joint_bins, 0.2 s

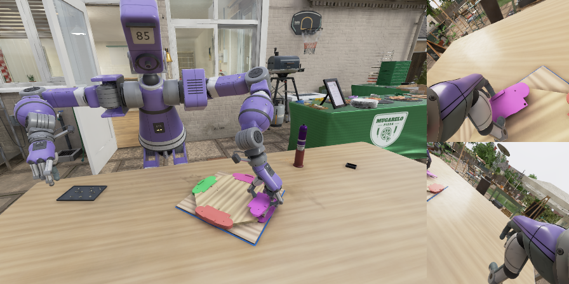R joints 116 102 -98 136 59 -31 29, 427 -303 139, 24 9 -97, 91 32 25, 37, tips 15 11 114, 15 83 114, 6 44 74, -10 40 66. L joints -39 126 40 97 68 -56 97, 539 356 32, -16 -14 -98, -69 -70 21, 29, tips 16 -16 110, 16 -77 110, 6 -45 62, -10 -44 55. Torso joints 355. Base. Camera 1045 99 464, -92 17 -36, 19 98 -3

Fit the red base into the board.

128 128 128 128 128 128 128 99 128 128 128 128 128 128 128 128 128 128 128 128 126 128 127 118 133 132 117 37 128 128 128 128 128 128 128 128 128 128 128 128 128 128 128 128
